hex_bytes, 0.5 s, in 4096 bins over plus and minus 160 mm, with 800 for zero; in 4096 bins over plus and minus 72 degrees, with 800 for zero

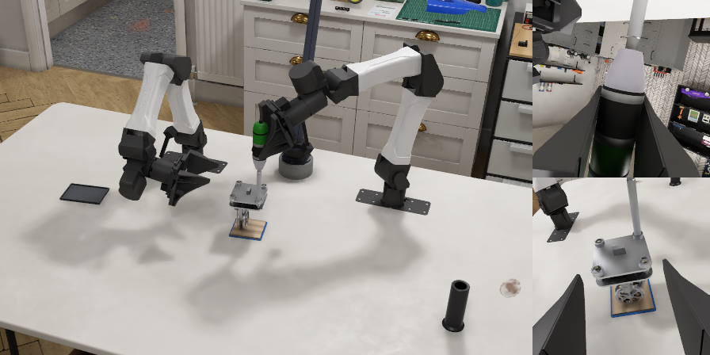R -125 985 1604, 95 22 -22, -22 -1 -97, 75. L -2 896 1548, -82 41 -39, 44 2 -90, 35. Camera 1150, 1 53 85, 100 -2 0

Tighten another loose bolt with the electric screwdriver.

80080080080080080001A7EB8027EC7FD7F77FBA8F
